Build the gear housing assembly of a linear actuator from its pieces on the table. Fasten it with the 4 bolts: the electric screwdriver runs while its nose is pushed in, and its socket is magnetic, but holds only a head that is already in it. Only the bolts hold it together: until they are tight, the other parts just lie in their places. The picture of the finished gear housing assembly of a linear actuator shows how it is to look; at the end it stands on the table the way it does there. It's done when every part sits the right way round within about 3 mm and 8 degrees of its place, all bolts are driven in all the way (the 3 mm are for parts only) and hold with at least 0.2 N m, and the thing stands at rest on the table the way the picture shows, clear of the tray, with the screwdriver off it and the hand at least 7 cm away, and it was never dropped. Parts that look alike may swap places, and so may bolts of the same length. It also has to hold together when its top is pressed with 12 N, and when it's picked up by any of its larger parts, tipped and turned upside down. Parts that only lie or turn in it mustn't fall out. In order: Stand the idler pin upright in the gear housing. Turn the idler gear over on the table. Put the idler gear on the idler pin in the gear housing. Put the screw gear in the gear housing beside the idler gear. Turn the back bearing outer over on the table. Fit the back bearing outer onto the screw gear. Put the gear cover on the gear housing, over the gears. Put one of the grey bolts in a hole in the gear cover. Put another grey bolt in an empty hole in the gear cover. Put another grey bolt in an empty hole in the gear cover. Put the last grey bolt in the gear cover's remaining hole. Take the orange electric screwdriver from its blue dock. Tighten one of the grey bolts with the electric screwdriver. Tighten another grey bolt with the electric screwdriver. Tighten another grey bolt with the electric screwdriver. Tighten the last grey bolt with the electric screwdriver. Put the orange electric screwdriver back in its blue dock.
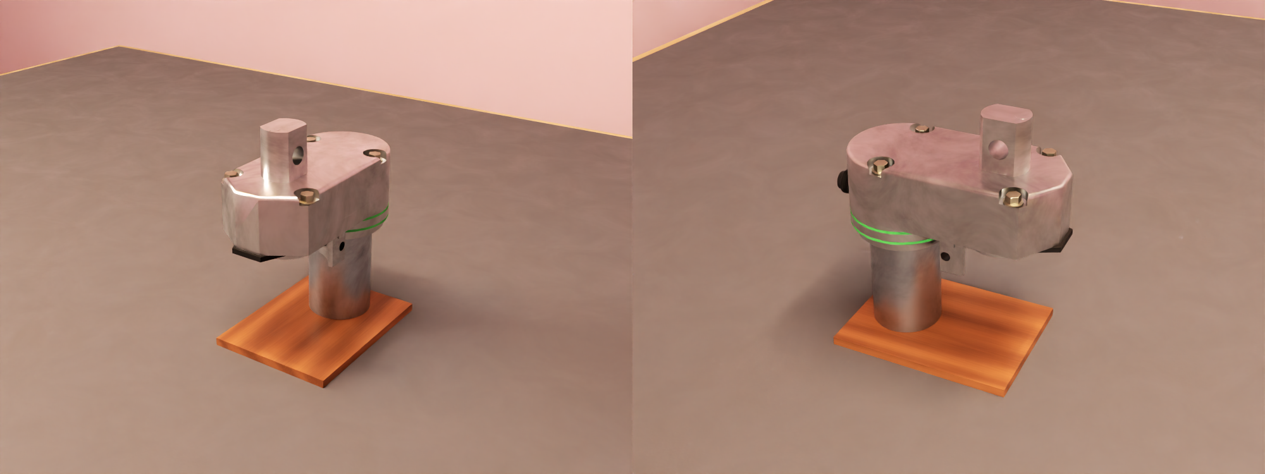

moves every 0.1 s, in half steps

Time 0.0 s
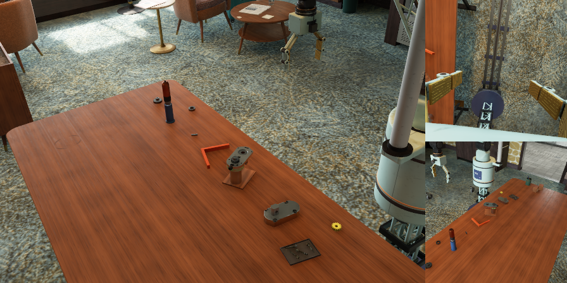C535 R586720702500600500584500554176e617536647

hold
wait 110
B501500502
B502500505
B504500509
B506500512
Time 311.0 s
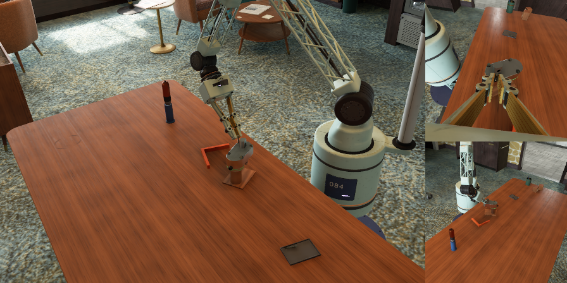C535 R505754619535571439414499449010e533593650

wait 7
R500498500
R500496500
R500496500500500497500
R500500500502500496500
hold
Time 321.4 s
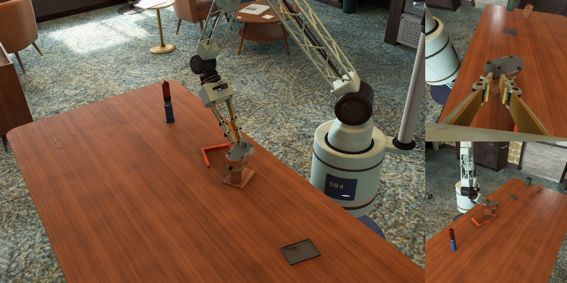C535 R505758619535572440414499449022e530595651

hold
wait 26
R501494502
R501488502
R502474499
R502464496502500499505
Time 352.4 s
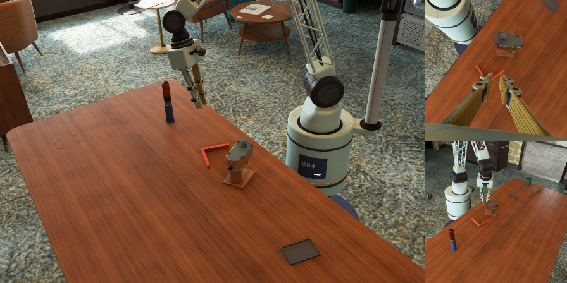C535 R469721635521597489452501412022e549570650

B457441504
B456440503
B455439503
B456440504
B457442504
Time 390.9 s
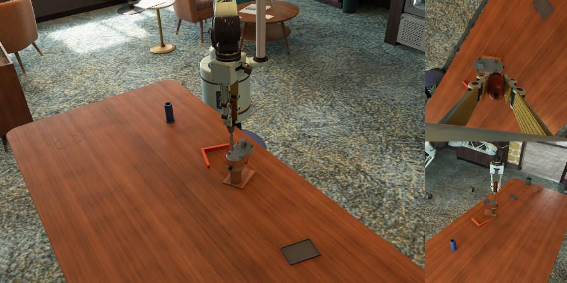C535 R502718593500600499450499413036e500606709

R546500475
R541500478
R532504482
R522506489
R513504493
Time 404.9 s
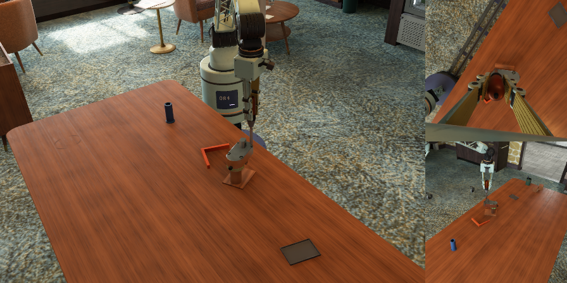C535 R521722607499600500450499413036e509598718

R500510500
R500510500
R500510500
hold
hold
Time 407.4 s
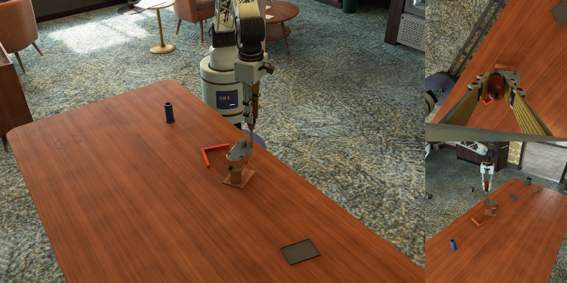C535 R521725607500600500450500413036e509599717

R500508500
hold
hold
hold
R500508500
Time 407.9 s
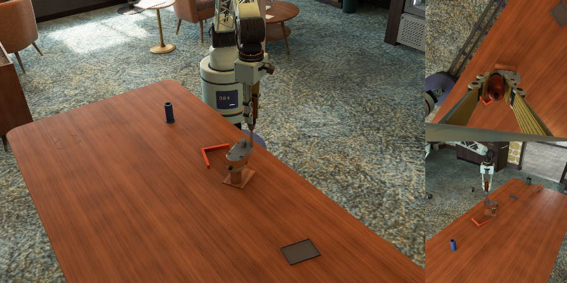C535 R521726607500600500450500413036e509599717

hold
hold
hold
R499508498
hold
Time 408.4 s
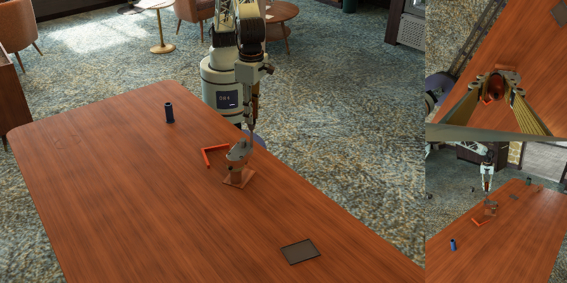C535 R521726607500600500450500413036e509599717

hold
R500506500
hold
hold
R500508500
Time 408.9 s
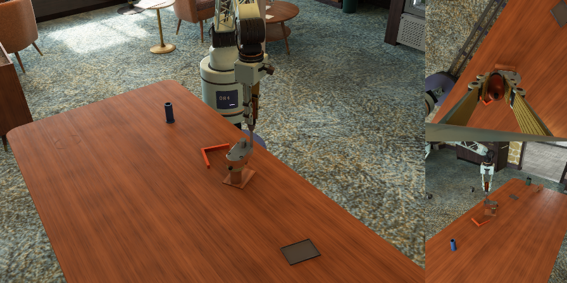C535 R521726607500600500450500413036e509599717

hold
hold
hold
hold
R500508500
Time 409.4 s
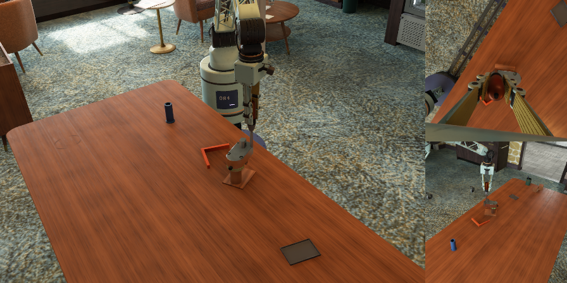C535 R521726607500600500450500413036e509599717

hold
hold
hold
hold
hold
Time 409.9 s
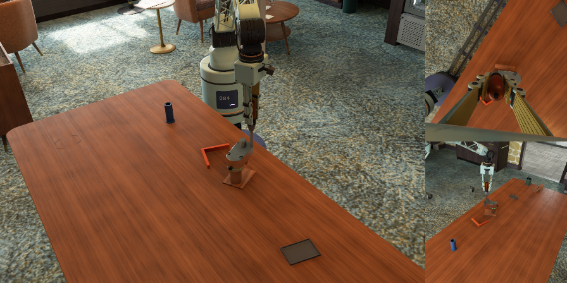C535 R521727607500600500450500413036e510599717

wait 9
R500506500
R500504500
R500498500
R500492500
R500486500
R499480498
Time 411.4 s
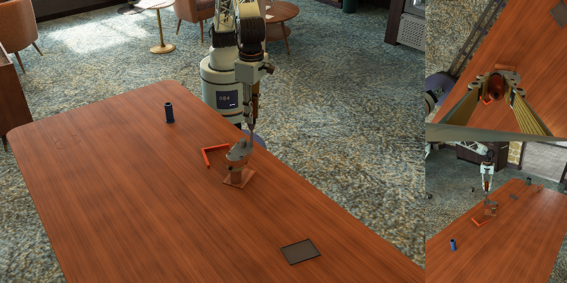C535 R521725607500600500450500413036e509599717

R499470498
R498466501
R495464506
R491458511500502500500
R479456525500506500500
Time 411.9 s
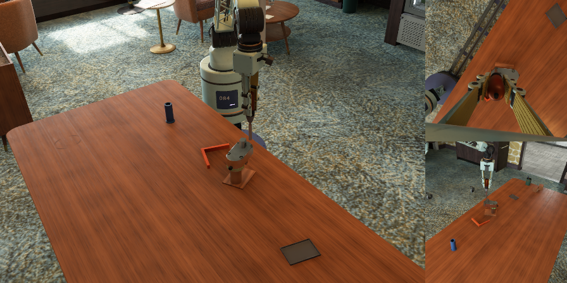C535 R520716608499600499449499414036e509596720

R465456540500508500500
R449468559502510499500
R438480571502512499500
R433490578502514499500
R429492580503514500500
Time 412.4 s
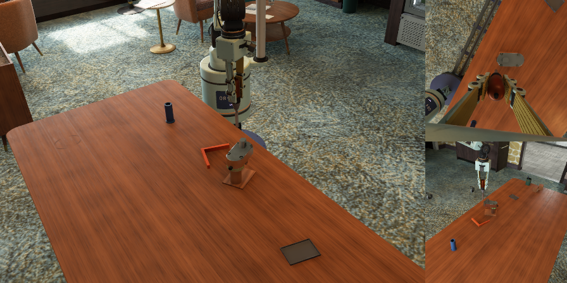C535 R506710625501600498440499420036e502585736

R428496578504514502500
R426498579504516502500
R426498579504516502500
R426496579504514502500
R428496578504514502500
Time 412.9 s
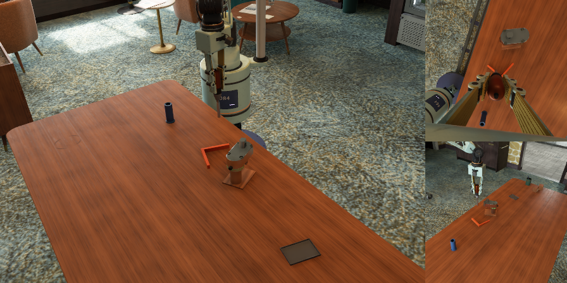C535 R487710646501600498430500428036e494576753

R429496580504514502500
R429498580502514503500
R428500581505514504500
R428498581504516502500
R429498580504516502500
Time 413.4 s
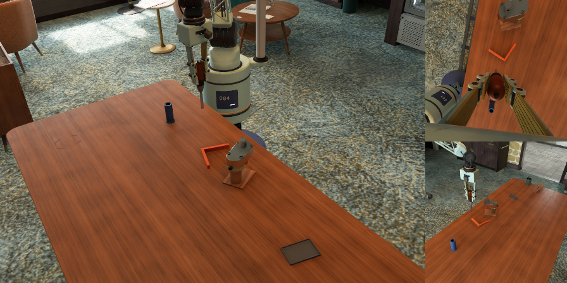C535 R469711667501600498421500439036e488570769

R429496583504514502500
R429498580503514505500
R427498577503514505500
R426498575504516502500
R422502570504516502500
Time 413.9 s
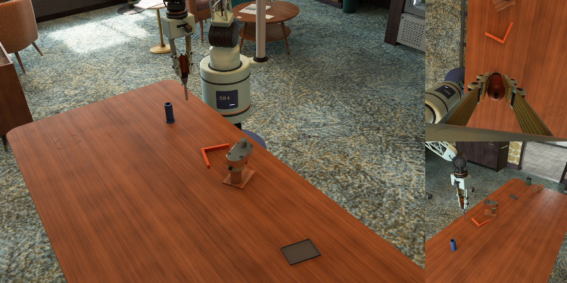C535 R450710687501600498414500450036e485566783

R423510567504514502500
R426522565503514505500
R430532564503514505500
R438544564503512505500
R444554567502512503500
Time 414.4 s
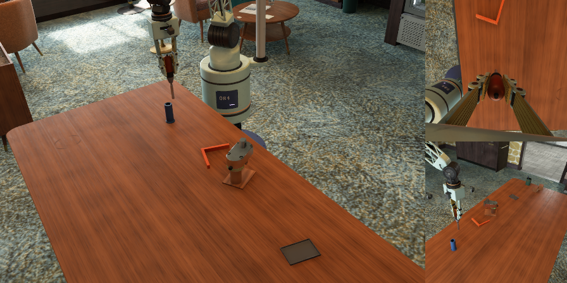C535 R432719705501600499408501460036e480566789

R455556561502510503500
R467550553502508503500
R478538538
R487526526503504505500
R494512512
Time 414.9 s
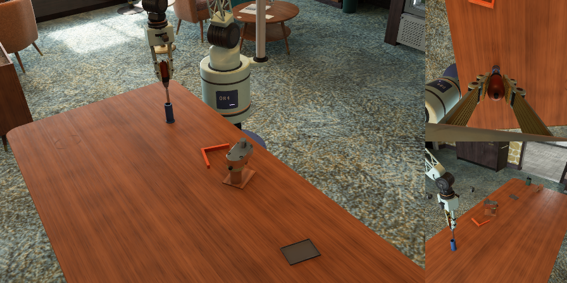C535 R426729715500600499406500465036e476566789

R498502504
hold
hold
hold
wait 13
R500500500
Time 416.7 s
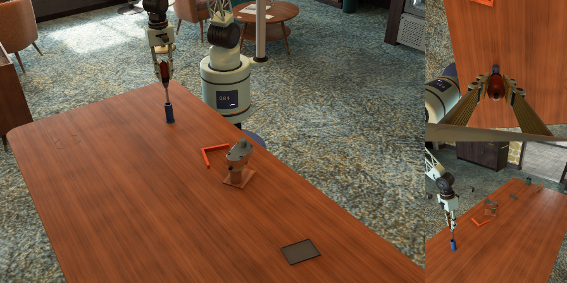C535 R426730716499600500406499466036e476566788

R498500501
R497502502
R498504504
R499506506
R500506507
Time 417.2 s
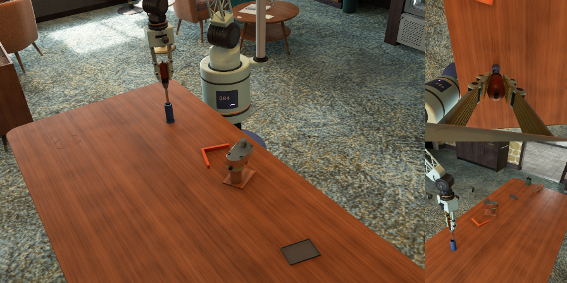C535 R425732717499600500406499466036e475567788

R497506507
R498508504
R498508501
R500508500
R500508500
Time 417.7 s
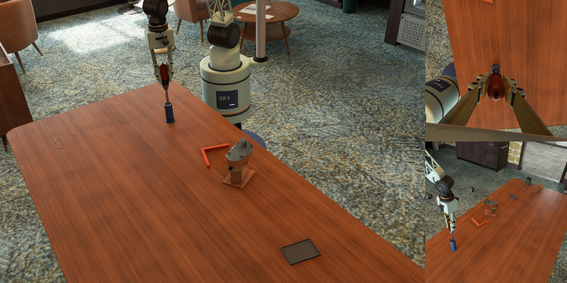C535 R425734717499600500406499466036e474567786

R500508500
R500508500
R501506502
hold
hold
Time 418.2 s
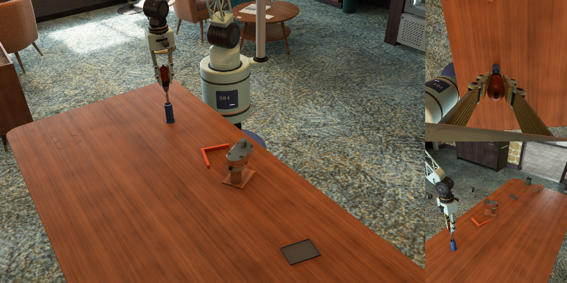C535 R425736718499600500406499466036e473567785

R500498500
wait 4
R500502500
R500510500
R500520500
R500528500
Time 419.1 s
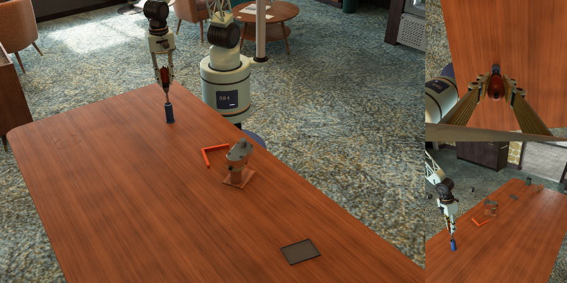C535 R425739717499600500406499466036e472568784

R500538500
R499544498
R500546500
R501542502
R500536500
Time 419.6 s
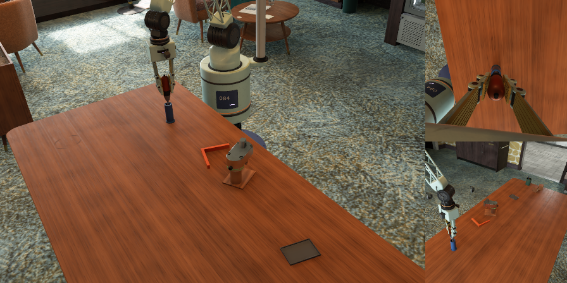C535 R425750717499600500406500466036e466571775

R500530500
R500522500
R500516500
R500510500
R500506500
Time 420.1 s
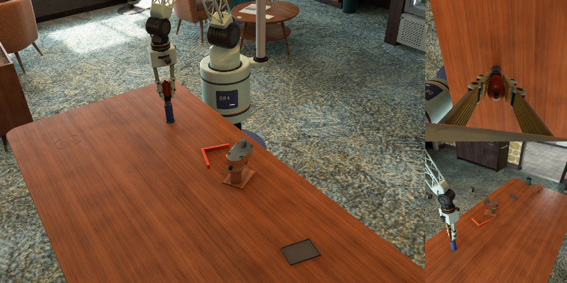C535 R425756717499600500406499466036e463573771

R500502500
R500502500
hold
hold
hold
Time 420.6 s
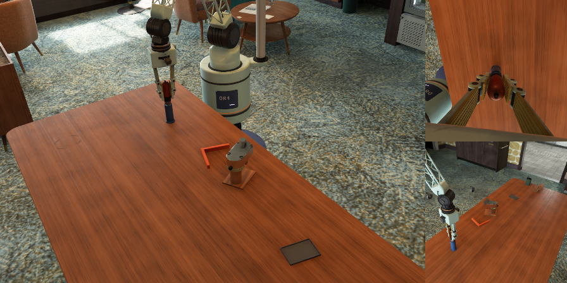C535 R425757718499600500406499466036e463574770

hold
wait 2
R502502499499500498526
hold
hold
R500500500500500500500
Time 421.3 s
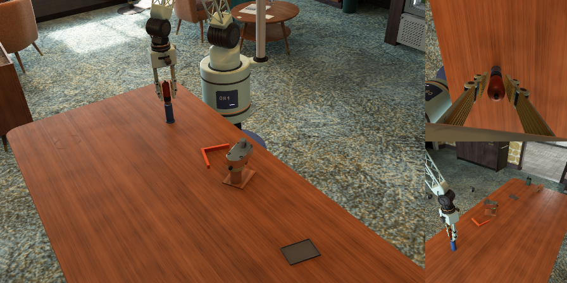C535 R425757717499600500406499466056e462574770

hold
R500500500
R500496500
R500488500
R500472500
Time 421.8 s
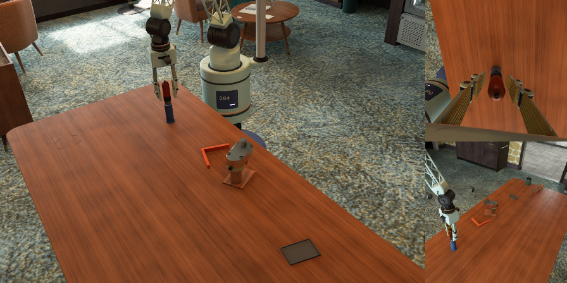C535 R425756718499600500406499466062e463573771

R499458498
R500444500
R500434500
R500426500
R500424500
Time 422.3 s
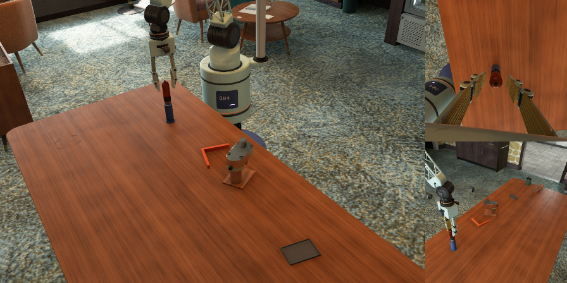C535 R425741717499600499406499466062e471569782

R500430500
R500440500
R500454500
R500470500
R500484500
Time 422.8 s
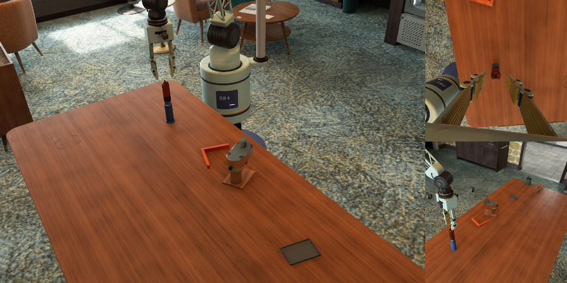C535 R425727717499600499406499466062e477566791

R500494500
hold
hold
hold
hold
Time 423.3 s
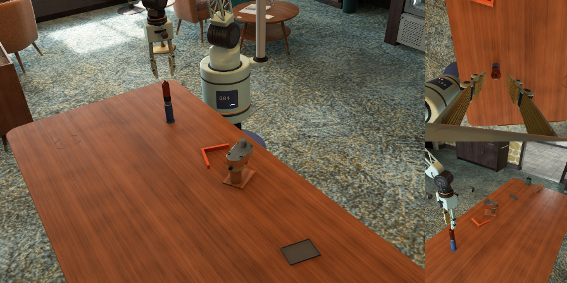C535 R425726717499600500406499466062e477566791

hold
hold
hold
hold
hold
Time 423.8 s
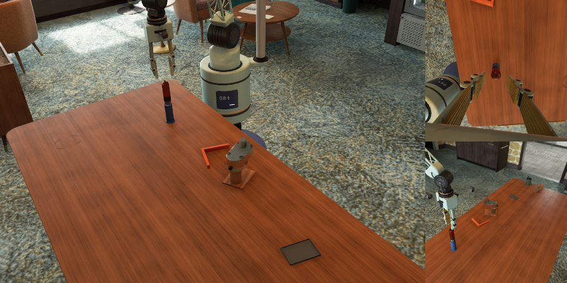C535 R425726717499600500406499466062e477566791

done
